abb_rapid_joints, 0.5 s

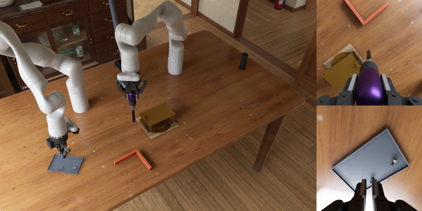R joints -66 43 -57 116 57 51 78, 394 -537 86, 1 -10 -100, 98 22 -1, 9. L joints 44 50 -33 37 24 97 -28, 423 -173 298, -1 -1 -100, -58 -81 1, 34. Camera 1343 -610 1194, -61 39 -69, 53 85 0
T_ROB_R: MoveAbsJ [-66.1,43.3,-57.1,116.2,56.7,50.8,78.4], vmax, fine, tool0;
T_ROB_R: g_MoveTo 8.7;
T_ROB_L: MoveAbsJ [44.2,49.6,-33.4,36.9,24.3,97.4,-28.0], vmax, fine, tool0;
T_ROB_L: g_MoveTo 33.8;

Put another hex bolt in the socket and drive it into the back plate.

T_ROB_R: MoveAbsJ [-52.8,44.5,-50.2,111.9,59.6,51.3,59.7], vmax, fine, tool0;
T_ROB_R: g_MoveTo 9.4;
T_ROB_L: MoveAbsJ [44.2,49.6,-33.4,36.8,24.3,97.5,-28.0], vmax, fine, tool0;
T_ROB_L: g_MoveTo 0.0;
